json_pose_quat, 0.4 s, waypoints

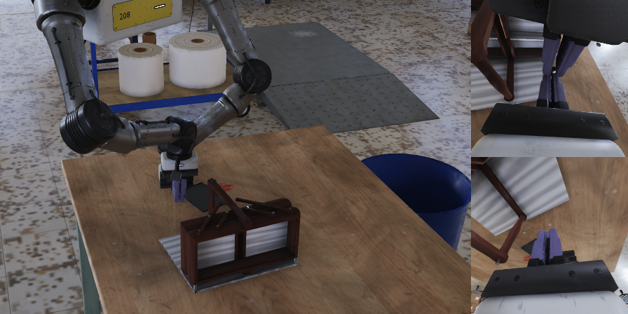R 277 -55 161, 0 0 -100, -62 -79 0, 7. L 259 -41 125, 75 -58 -31, -61 -79 0, 2. Base. Camera 1549 -1257 1174, -59 66 -46, 74 67 2
{"right": {"position": [0.277, -0.055, 0.161], "rotation": [0.001, 0.945, -0.326, -0.001], "gripper": 0.007}, "left": {"position": [0.259, -0.041, 0.125], "rotation": [0.187, 0.767, -0.261, 0.555], "gripper": 0.002}, "base": [0.000, 0.000, 0.000]}

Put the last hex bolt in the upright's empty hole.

{"right": {"gripper": 0.000}, "left": {"position": [0.259, -0.041, 0.126], "gripper": 0.014}}
